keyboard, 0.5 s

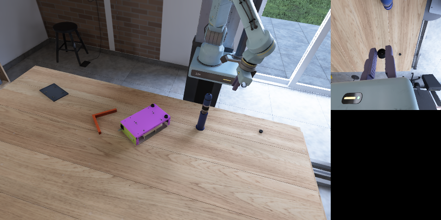R 334 512 724, -20 98 2, 14 1 99, 18. Base. Camera 825, 5 69 73, 100 -7 0

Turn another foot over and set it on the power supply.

> a115 f2 s22 i2 q4 j19 x6
